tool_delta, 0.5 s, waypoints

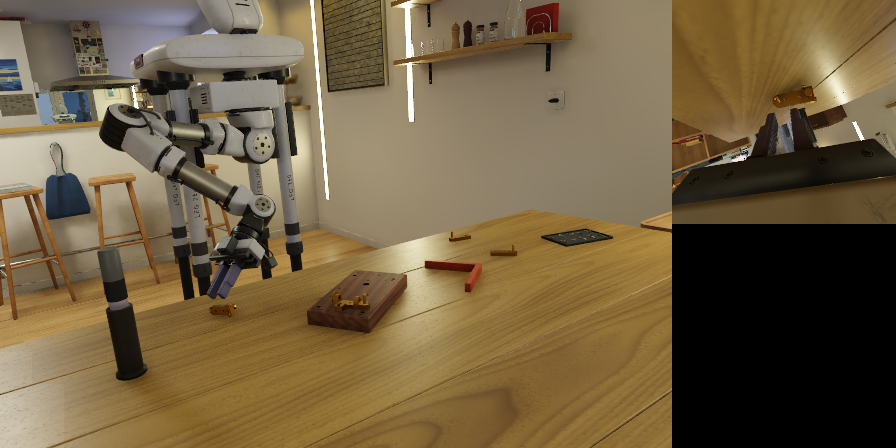R -270 357 936, -33 57 -76, 85 -17 -50, 20. Base. Camera 399, -2 24 97, 100 7 0

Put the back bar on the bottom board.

R518497512501500500500
